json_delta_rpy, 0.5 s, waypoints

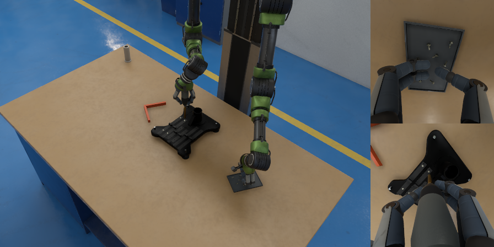R 349 -19 185, -8 3 -100, -76 65 8, 19, tips 0 -23 144, 12 13 146, -12 13 146. L 414 434 16, 0 -1 -100, -49 -87 1, 8, tips 0 13 130, 12 -12 131, -12 -12 131. Base. Camera 1298 857 1330, -52 -48 -71, -69 72 2

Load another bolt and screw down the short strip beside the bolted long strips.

{"right": {"position": {"x": 0.0, "y": 0.1, "z": 1.0}, "grip": 0.03, "thumb": {"thumb_x": 0.0, "thumb_y": 23.3, "thumb_z": -9.5}, "index": {"index_x": 0.0, "index_y": -17.1, "index_z": -7.9}, "middle": {"middle_x": 0.0, "middle_y": -20.9, "middle_z": -10.9}}, "left": {"position": {"x": 9.3, "y": -6.9, "z": -6.6}, "rotation": {"roll": 0.2, "pitch": -0.1, "yaw": 1.5}, "grip": 0.06, "thumb": {"thumb_x": 0.0, "thumb_y": 0.1, "thumb_z": 0.0}, "index": {"index_x": 0.0, "index_y": 0.2, "index_z": 0.4}, "middle": {"middle_x": 0.0, "middle_y": 0.2, "middle_z": 0.0}}}
